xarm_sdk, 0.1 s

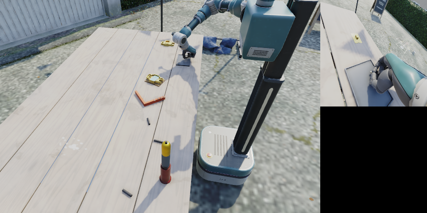R 375 -331 767, 9 -11 -99, -78 -62 0, 0, tips 17 39 106, 19 52 108, 6 43 71, -10 41 63, -21 39 57. Base. Camera 310 1013 1538, 14 -71 -69, -98 -19 -1
arm.set_servo_cartesian([374.9, -331.2, 767.2, 179.9, -8.3, -51.4])
arm.set_gripper_position(0)
arm.move_thumb(17.0, 38.7, 106.3)
arm.move_index(19.1, 51.7, 108.0)
arm.move_middle(6.1, 43.1, 70.7)
arm.move_ring(-9.6, 40.5, 62.8)
arm.move_little(-20.9, 39.3, 56.8)
base.move(0.0, 0.0, 0.0)

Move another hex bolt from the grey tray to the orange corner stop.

arm.set_servo_cartesian([374.4, -330.8, 779.0, 179.9, -8.3, -51.4])
arm.move_thumb(17.2, 40.5, 105.4)
arm.move_index(19.4, 50.1, 106.8)
arm.move_middle(5.9, 43.1, 71.1)
arm.move_ring(-9.7, 40.6, 63.1)
arm.move_little(-20.5, 39.3, 56.7)
base.move(0.0, -0.1, 0.0)
